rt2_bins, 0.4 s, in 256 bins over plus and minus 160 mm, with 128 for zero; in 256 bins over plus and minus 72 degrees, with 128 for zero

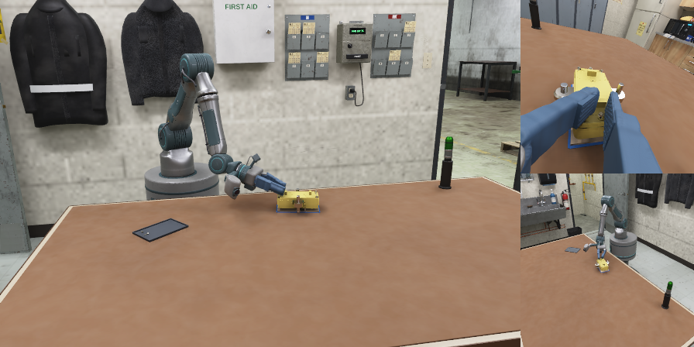R 294 591 72, 3 95 -30, 100 -4 -2, 13. Base. Camera 1638 1038 550, -89 -35 -28, -36 93 -2

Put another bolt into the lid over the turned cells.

0 130 128 135 128 128 128 218 128 128 128
